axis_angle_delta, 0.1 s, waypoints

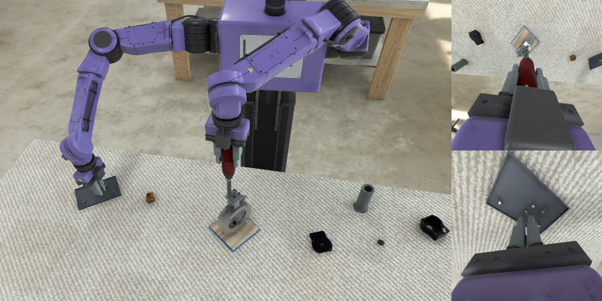R 431 -555 40, 1 6 -100, -98 19 0, 9. L 524 -91 345, 1 0 -100, -17 -98 0, 35. Camera 1136 -6 1008, -69 -10 -72, -12 99 -3

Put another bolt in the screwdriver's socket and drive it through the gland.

right position: 0.0 0.0 0.0; rotation: -0.08 0.98 0.17 0.2; gripper: 1.0
left position: 0.0 0.0 0.8; rotation: -0.95 0.31 0.02 0.3; gripper: 2.5
